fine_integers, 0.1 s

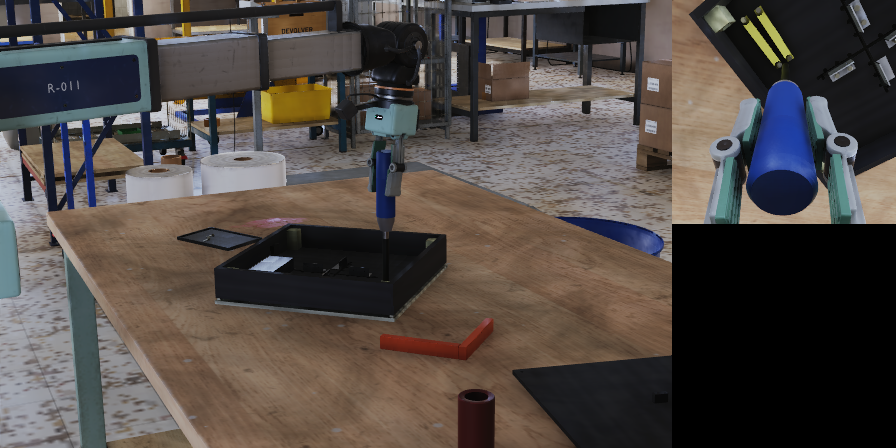R 772 219 193, -14 -3 -99, -25 97 1, 31. Base. Camera 16 -1396 583, 37 90 -25, 92 -39 -2
77186,21884,19265,3789,-29773,134,3106,0,0,0

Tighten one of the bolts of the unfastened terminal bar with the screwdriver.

77160,22029,20029,3785,-29754,214,2152,0,-1,0
